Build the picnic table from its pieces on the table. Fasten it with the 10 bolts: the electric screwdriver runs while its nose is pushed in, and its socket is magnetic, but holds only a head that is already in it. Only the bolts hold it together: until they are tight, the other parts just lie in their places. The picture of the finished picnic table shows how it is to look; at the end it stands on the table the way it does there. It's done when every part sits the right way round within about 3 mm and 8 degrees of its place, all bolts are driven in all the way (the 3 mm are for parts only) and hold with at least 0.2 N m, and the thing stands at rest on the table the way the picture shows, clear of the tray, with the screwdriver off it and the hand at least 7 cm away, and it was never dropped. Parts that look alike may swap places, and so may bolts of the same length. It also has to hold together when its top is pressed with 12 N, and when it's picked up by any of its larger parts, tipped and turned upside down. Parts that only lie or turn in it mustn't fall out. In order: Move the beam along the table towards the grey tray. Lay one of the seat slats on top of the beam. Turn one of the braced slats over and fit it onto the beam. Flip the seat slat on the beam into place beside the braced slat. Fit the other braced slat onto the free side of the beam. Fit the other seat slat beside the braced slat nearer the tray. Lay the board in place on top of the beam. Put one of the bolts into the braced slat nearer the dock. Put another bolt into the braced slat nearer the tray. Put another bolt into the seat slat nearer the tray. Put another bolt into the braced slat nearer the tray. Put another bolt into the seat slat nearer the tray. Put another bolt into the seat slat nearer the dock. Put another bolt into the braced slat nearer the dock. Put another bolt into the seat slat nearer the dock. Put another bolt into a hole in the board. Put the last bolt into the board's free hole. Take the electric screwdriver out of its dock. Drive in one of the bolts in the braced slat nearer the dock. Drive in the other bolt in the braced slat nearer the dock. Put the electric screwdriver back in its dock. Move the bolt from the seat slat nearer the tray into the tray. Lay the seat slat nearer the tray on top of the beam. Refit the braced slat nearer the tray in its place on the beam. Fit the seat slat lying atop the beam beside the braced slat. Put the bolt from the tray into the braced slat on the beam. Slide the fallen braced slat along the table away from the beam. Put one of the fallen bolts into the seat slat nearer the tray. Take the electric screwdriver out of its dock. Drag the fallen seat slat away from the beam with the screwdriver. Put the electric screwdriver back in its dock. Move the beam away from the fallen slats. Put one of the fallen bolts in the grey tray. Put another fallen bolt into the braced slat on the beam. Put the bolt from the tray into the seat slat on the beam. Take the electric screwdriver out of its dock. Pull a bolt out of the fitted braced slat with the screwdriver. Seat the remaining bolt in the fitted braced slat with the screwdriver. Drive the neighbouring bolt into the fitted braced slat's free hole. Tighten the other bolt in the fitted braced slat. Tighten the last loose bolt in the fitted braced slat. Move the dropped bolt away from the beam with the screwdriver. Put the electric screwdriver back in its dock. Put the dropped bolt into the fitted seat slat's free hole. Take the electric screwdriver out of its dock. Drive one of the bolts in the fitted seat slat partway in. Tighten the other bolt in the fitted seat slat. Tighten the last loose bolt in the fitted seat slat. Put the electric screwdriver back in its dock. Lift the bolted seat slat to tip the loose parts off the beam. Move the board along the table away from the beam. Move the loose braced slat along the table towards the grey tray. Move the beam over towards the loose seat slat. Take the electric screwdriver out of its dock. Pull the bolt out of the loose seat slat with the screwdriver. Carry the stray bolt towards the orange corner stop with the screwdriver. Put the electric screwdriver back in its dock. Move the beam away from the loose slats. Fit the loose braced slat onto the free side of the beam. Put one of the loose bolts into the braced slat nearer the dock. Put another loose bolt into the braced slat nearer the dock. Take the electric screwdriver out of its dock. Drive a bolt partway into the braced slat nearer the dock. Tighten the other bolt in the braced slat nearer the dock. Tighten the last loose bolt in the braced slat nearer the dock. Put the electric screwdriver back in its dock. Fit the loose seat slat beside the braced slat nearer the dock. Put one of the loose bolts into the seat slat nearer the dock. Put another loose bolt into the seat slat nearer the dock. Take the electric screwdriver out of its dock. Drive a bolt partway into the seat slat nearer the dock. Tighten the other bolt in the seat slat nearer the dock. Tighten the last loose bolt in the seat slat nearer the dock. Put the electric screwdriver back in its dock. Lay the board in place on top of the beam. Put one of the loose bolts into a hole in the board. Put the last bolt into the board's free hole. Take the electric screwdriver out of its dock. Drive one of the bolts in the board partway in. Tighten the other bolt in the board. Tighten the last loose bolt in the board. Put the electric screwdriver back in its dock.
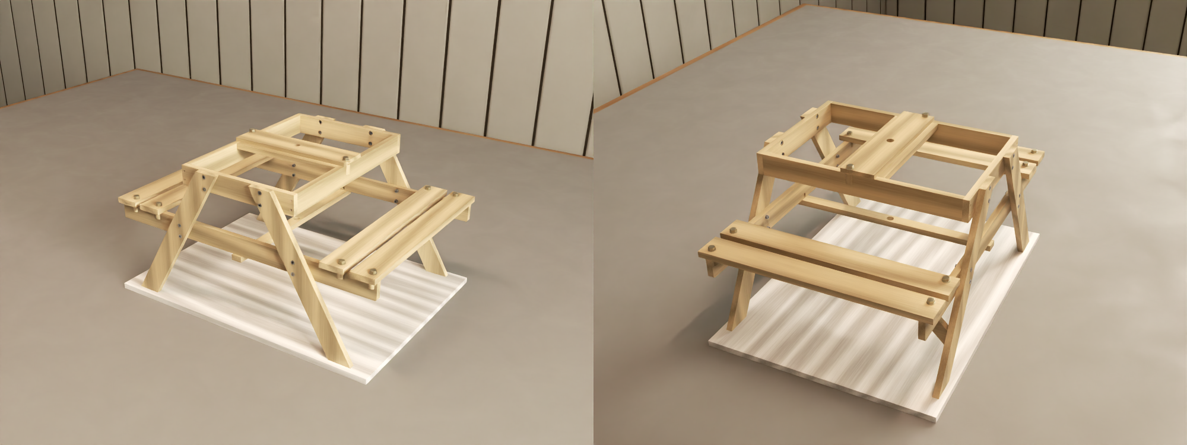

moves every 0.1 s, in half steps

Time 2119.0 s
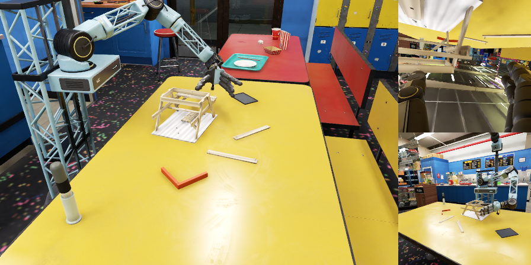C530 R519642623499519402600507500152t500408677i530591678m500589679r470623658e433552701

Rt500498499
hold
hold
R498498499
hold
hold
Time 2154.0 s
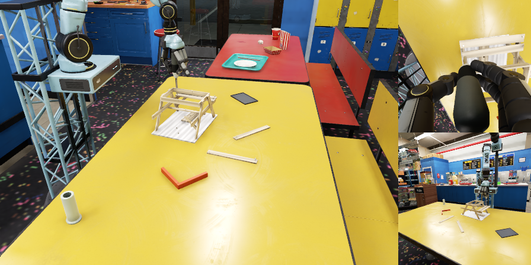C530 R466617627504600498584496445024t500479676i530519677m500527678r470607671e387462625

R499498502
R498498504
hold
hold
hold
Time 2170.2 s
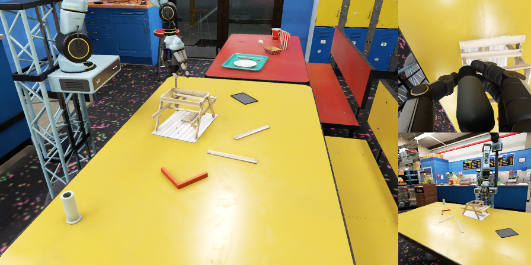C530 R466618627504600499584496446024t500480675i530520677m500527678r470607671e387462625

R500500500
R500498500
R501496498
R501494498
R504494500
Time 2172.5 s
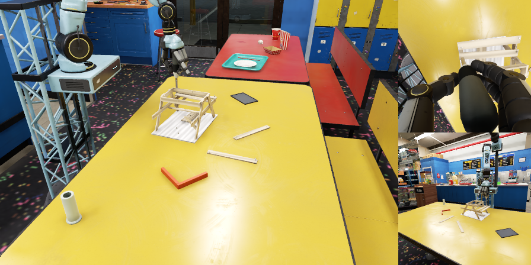C530 R466618627507600498584492446024t500480675i530520677m500527678r470607671e385461624

hold
hold
Rt500523490
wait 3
R501498498
R504498497
R504498497i500479491
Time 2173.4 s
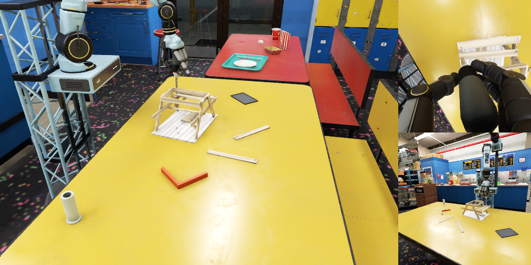C530 R467618627507600498584492446024t500480675i530520677m500527678r470607671e386461624

hold
R501498498
hold
hold
hold
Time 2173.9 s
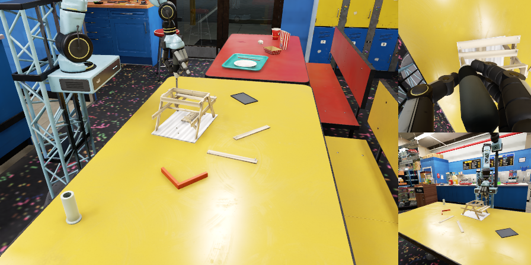C530 R467618627507600498584493446024t500480675i530520677m500527678r470607671e386461624

hold
hold
hold
hold
hold
R501498498
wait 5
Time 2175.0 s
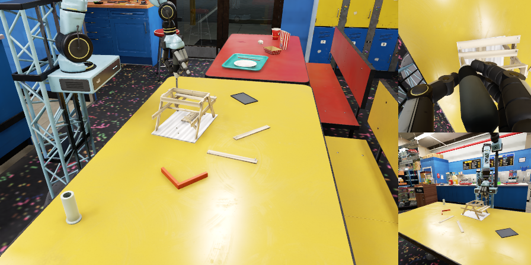C530 R467618627507600498584493446024t500480675i530520677m500527678r470607671e386461624

hold
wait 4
R503500499
R501504498
R500506500
R500504500
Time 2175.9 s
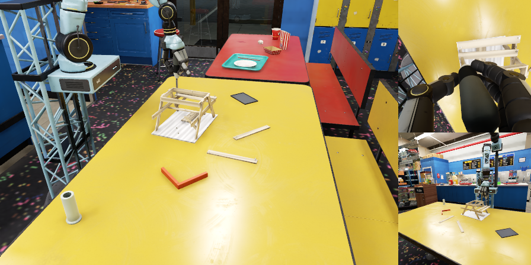C530 R467618627507600498584493446024t500480675i530520677m500528678r470607671e386462625

hold
R501504498
Rt500522491
Ri500478491
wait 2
R500504500
R500506500m500477492
R500508500
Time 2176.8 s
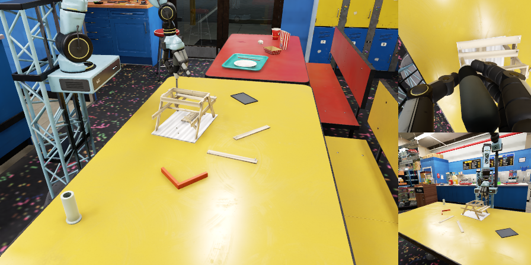C530 R467619627507600498584493446024t500480675i530520677m500528678r470607671e387462625

R500510500
hold
hold
hold
hold
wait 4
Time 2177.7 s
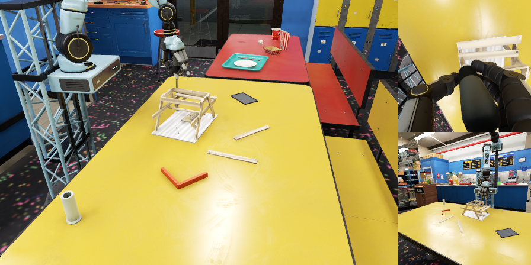C530 R467619627508600498584492446024t500480675i530520677m500528678r470607671e387462625

Ri500478490
hold
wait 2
R503504499
R503500499
R500500500
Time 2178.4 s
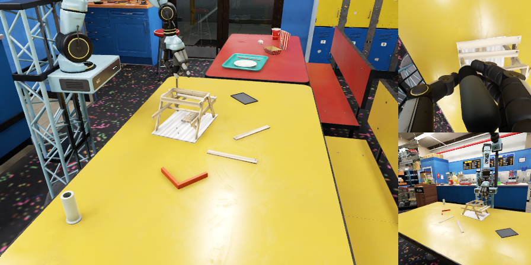C530 R467619627507600498584493446024t500480675i530520677m500527678r470607671e387462625

hold
hold
hold
hold
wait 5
R503500499
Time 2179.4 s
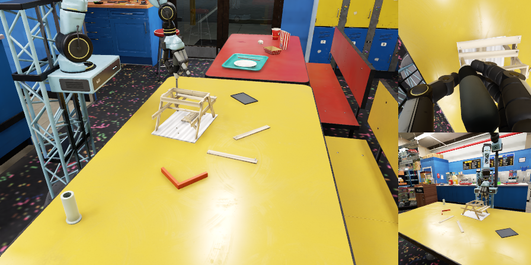C530 R467618627507600498584493446024t500480675i530520677m500527678r470607671e387462625

R503498499
R501496498
R499498502497500496500
R495498504497500494500
R494498506498500492500
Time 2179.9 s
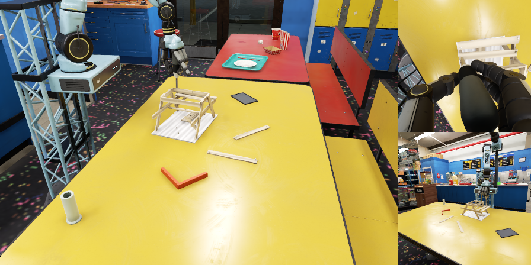C530 R466618628509600497584490446024t500480675i530520677m500527678r470607671e385461625

hold
R500498500t500522491
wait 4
Ri500478490
hold
hold
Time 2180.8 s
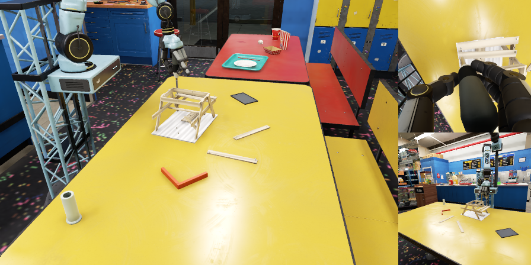C530 R466618628510599496583489446024t500480675i530520677m500527678r470607671e384461624

hold
hold
R499498497
R497498496
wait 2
R501498498496500498500
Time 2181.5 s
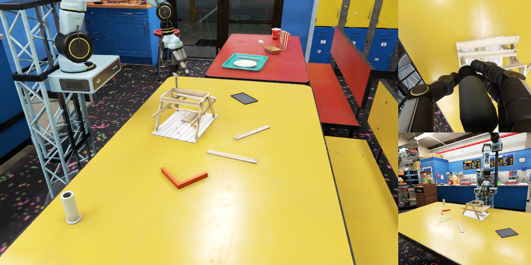C530 R466618628510599496583489446024t500480675i530520677m500527678r470607671e384461624

hold
R500498500499502497500
hold
hold
hold
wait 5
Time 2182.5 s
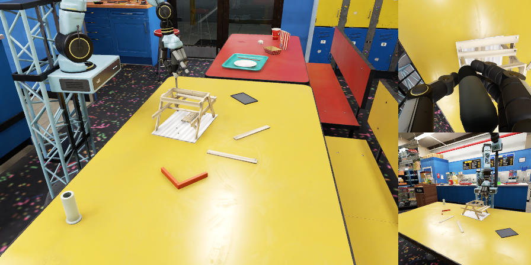C530 R466618628511599496583489445024t500480675i530520677m500527678r470607671e384461624

R501500498
R501502498m500477491
R500504500
R500504500
R501506498
hold
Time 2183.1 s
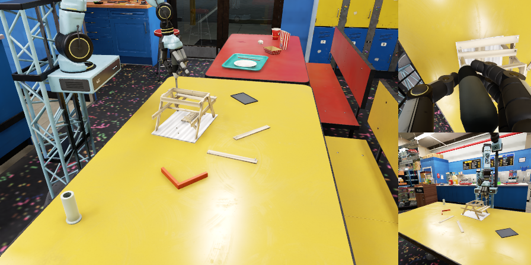C530 R466618627511599496583489445024t500480675i530520677m500527678r470607671e384461624

Rt500521492
hold
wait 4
R503508499
R501510498
hold
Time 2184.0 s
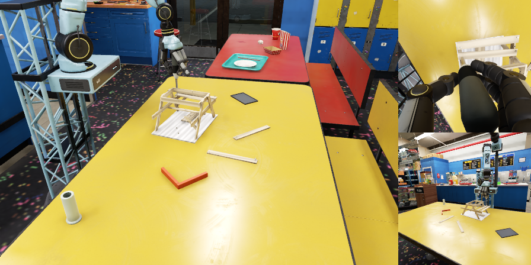C530 R466619627511599496583489445024t500480675i530520677m500527678r470607671e385461625

R500506500
hold
hold
hold
hold
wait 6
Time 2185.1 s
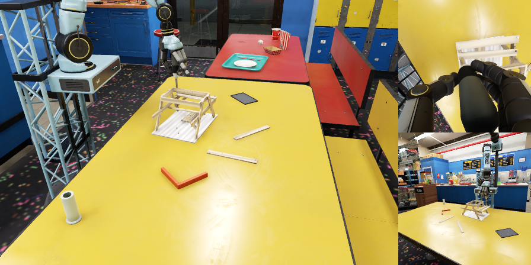C530 R466619627511599496583489445024t500480675i530520677m500527678r470607671e385461625

R501502498
R501498498
hold
hold
Ri500478490
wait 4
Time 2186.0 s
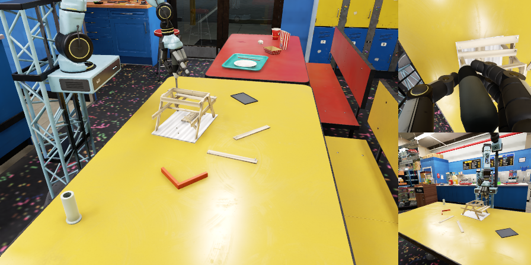C530 R466618627511599496583489445024t500480675i530520677m500527678r470607671e384461624

hold
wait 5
R500502500
R502500501
R501498498
R501498498
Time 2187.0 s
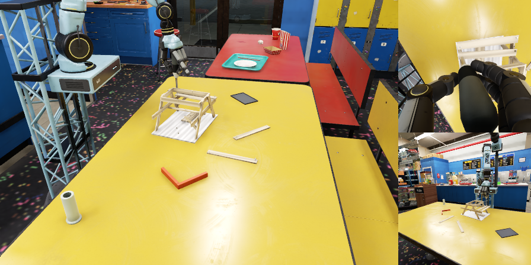C530 R466618627511599496583489445024t500480675i530520677m500527678r470607671e384461624

R501498498
R499498497
R500498496
hold
hold
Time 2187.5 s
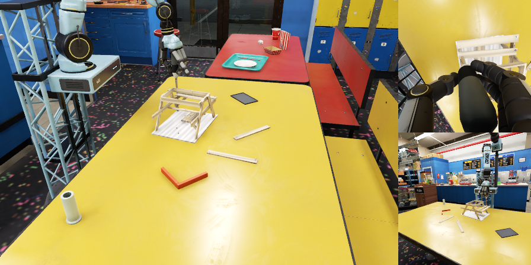C530 R466618627510599496583489445024t500479675i530519677m500527678r470607671e384461624

hold
hold
hold
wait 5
R500498500
hold
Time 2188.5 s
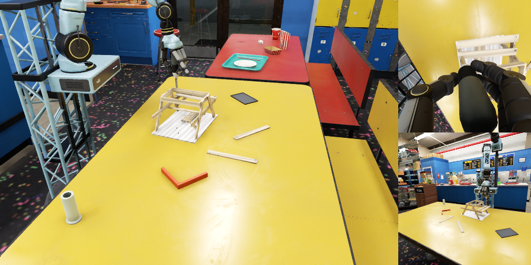C530 R466618627510599496583489445024t500479675i530519677m500527678r470607671e384461624

hold
hold
hold
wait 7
R498500499
hold
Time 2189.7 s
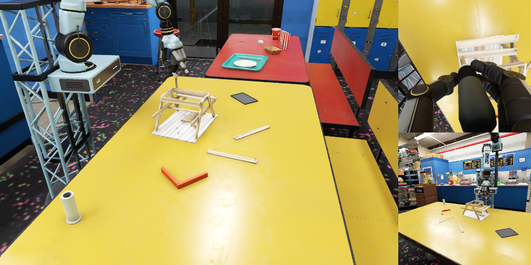C530 R465618627511599496583489445024t500479675i530519677m500527678r470607671e384461624

hold
hold
hold
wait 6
R500500500500500500500
R504498502498500504500
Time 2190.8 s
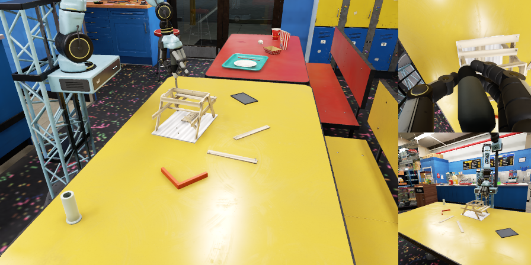C530 R465618627510599496583489445024t500479675i530519677m500527678r470607671e384461624

R508498502497500505500e514506521
R507498504
hold
R501498498498500499500
hold
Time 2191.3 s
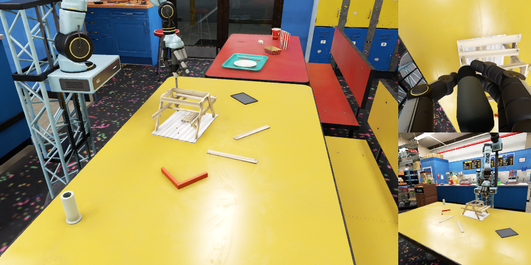C530 R466618627507600494583491446024t500479676i530519677m500526678r470607671e386462627

hold
hold
hold
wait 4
R498498499
hold
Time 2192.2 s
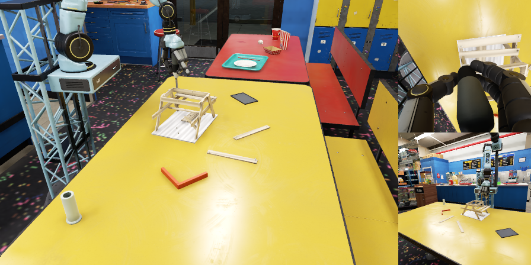C530 R466618628507600494584491446024t500479676i530519677m500526678r470607671e386461627

R499498497
hold
hold
R500498500
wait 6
R501500498t500523491i500479491
R501504498
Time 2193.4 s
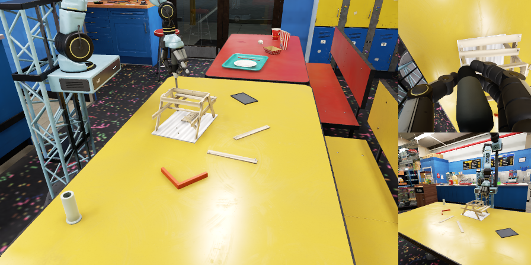C530 R466618627507600494584491446024t500479676i530519677m500526678r470607671e385461627

R500506500t500522491
R500506500
hold
hold
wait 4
R501504498
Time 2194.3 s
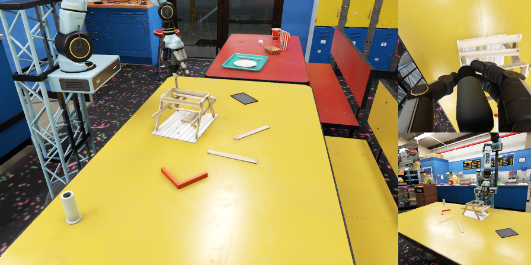C530 R466618627507600494584491446024t500479676i530519677m500526678r470607671e386462627

R503508499
R502510501
hold
hold
hold
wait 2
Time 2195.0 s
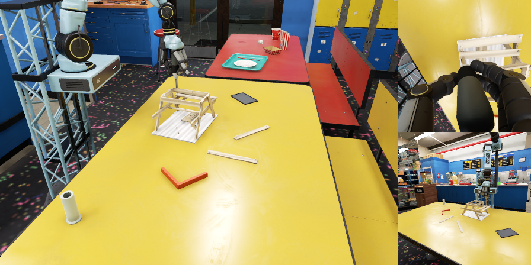C530 R466619628507600494584491446024t500479675i530519677m500526678r470607671e386462627

hold
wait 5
R501504498
R501500498
hold
R500502500
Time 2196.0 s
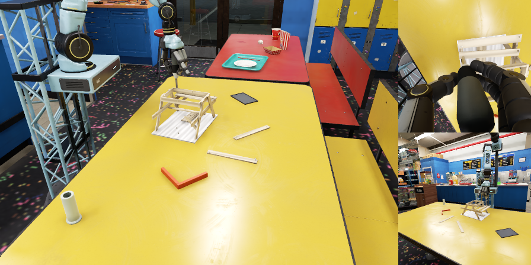C530 R466618628507600494584491446024t500479675i530519677m500526678r470607671e386462627

hold
hold
hold
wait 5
R501502498
R501498498
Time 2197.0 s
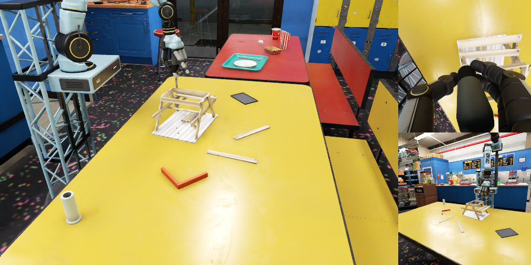C530 R466618628507600494584491446024t500479675i530519677m500526678r470607671e386462627

R501498498
R499498497
R501498498
R504498502t500523491
hold
hold
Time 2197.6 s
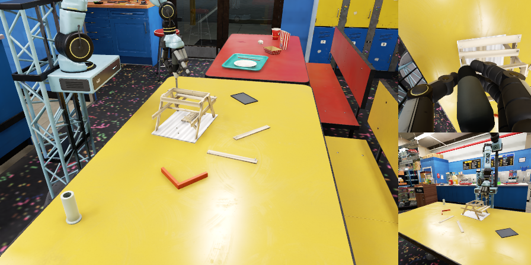C530 R466618628507600494584491446024t500479676i530519677m500526678r470607671e386462627

hold
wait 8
R500500500
R500502500i500480491
R500504500
R501506498
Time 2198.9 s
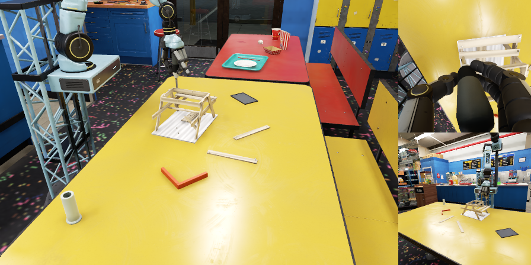C530 R466618628507600494584491446024t500479676i530519677m500526678r470607671e386462627

hold
hold
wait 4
R500506500
R500508500
R500508500
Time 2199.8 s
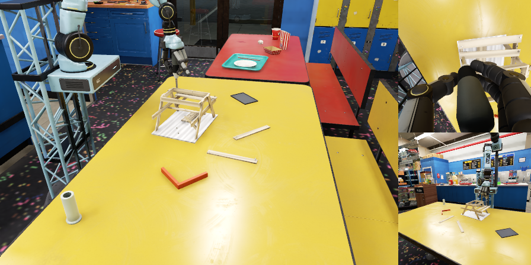C530 R466619628507600494584491446024t500479676i530519677m500526678r470607671e386462627

R501508498
hold
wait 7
Rm500478492
hold
R500502500
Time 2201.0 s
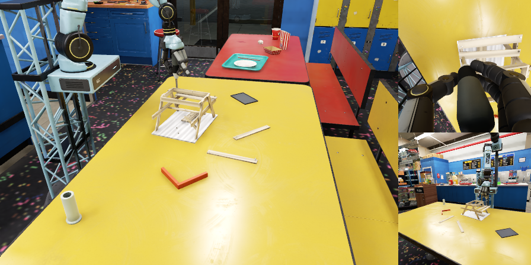C530 R466619628507600494584491446024t500479676i530519677m500526678r470607671e387462627

R500498500
hold
hold
hold
hold
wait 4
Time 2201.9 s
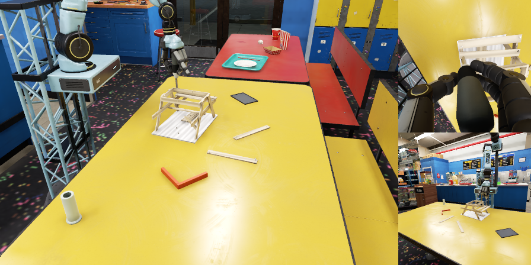C530 R466618628507600494584491446024t500479676i530519677m500526678r470607671e386462627

hold
hold
hold
hold
hold
hold
hold
hold
hold
Ri500480492
hold
hold
hold
hold
hold
hold
hold
hold
Rt500523490
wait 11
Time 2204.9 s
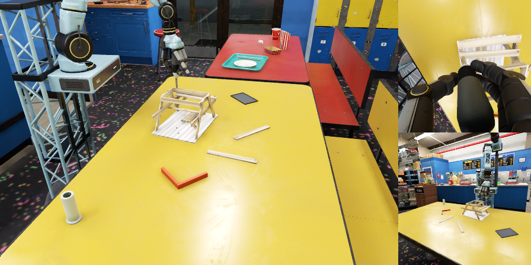C530 R466618628507600494584491446024t500479675i530519677m500527678r470607671e386462627

hold
hold
hold
hold
hold
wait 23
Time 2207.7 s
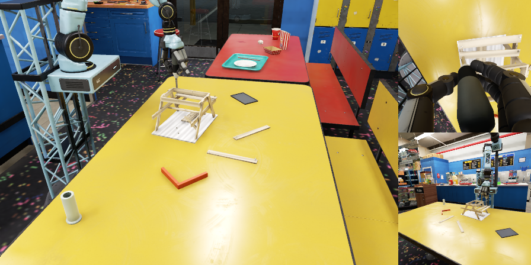C530 R466618628507600494584491446024t500479675i530519677m500527678r470607671e386462627

hold
hold
hold
hold
hold
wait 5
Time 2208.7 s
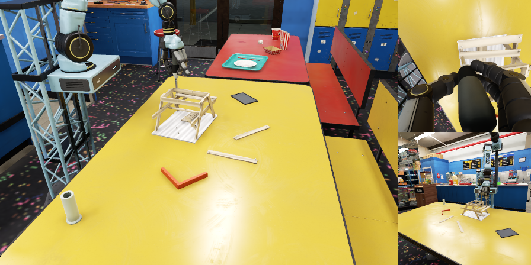C530 R466618628507600494584491446024t500479675i530519677m500527678r470607671e386462627

hold
hold
hold
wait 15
R501500498
hold
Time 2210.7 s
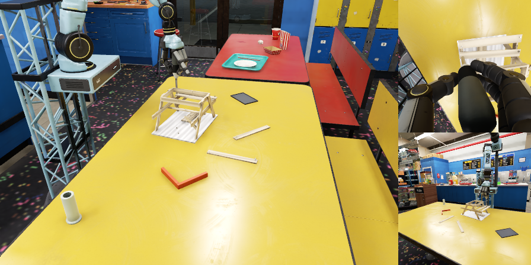C530 R466618628507600494584491446024t500479675i530519677m500527678r470607671e386462627

R500498500
hold
R500496500
R501496498
R501496498
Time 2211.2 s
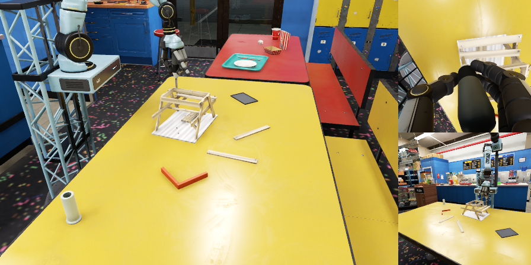C530 R466618628507600494584491446024t500479675i530519677m500527678r470607671e386462627

R501496498
hold
hold
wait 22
R500496500
R500494500
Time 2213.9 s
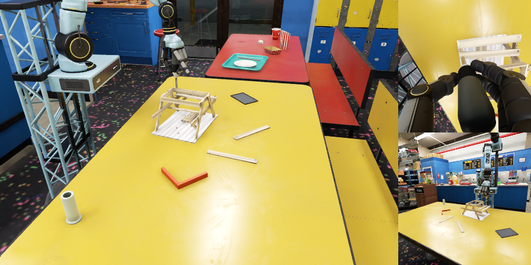C530 R466618628507600494584491446024t500479675i530519677m500527678r470607671e386461627

R502494501
R503494499
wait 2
Ri500479491
R500498500
hold
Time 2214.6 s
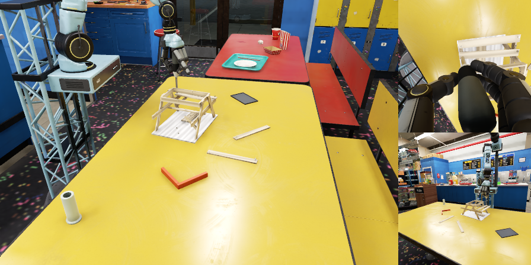C530 R466617628507600494584491446024t500479675i530519677m500527678r470607671e385461626

hold
hold
hold
hold
hold
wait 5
